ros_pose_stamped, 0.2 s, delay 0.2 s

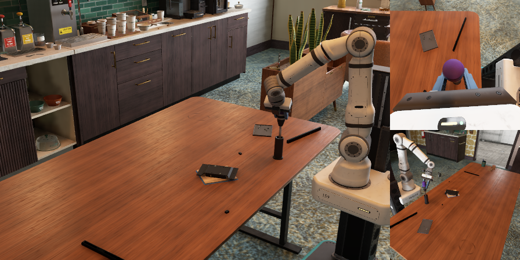R 31 -357 210, -61 -15 -78, -25 97 1, 37. Base. Camera 1685 611 930, -69 -62 -39, -67 74 0
pose: {position: {x: 0.0308, y: -0.3568, z: 0.2096}, orientation: {x: 0.121, y: -0.936, z: 0.039, w: 0.328}}
gripper: {position: 0.0372}
base: {forward: 0.0000, left: 0.0000, turn_left: 0.000}

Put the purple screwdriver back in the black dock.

pose: {position: {x: 0.0321, y: -0.3572, z: 0.1644}, orientation: {x: 0.122, y: -0.936, z: 0.039, w: 0.328}}
gripper: {position: 0.0009}
